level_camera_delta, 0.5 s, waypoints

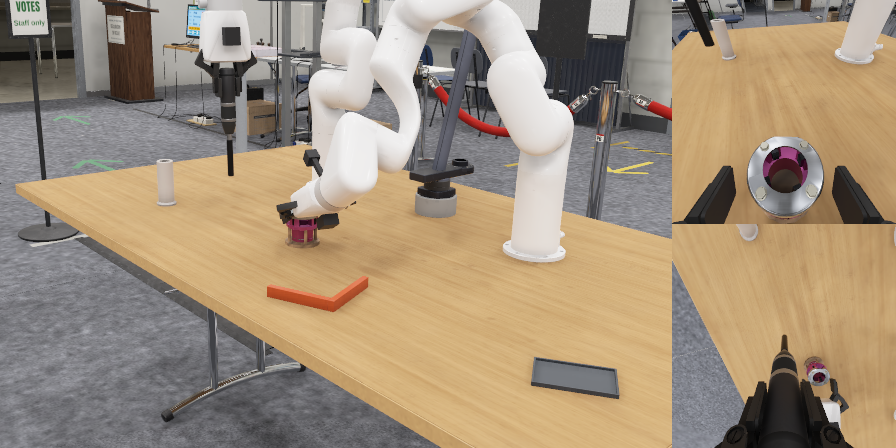R -225 194 1625, 3 100 -3, 91 -1 41, 31. L -53 439 1513, -36 50 78, 91 1 42, 84. Camera 510, 1 29 96, 100 -2 0

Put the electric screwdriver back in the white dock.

R404494575499500500469 L525456444473501487499
